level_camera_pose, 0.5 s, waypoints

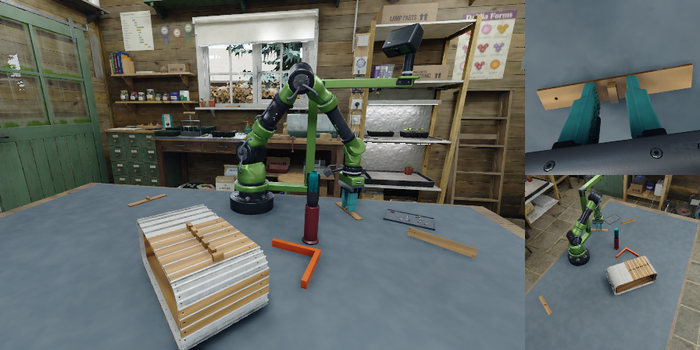R 320 347 839, 0 100 0, -18 0 98, 30. Camera 366, 0 26 97, 100 0 0
R580587460500600500482500598030

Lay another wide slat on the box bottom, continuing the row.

R580587460500600500482500598000
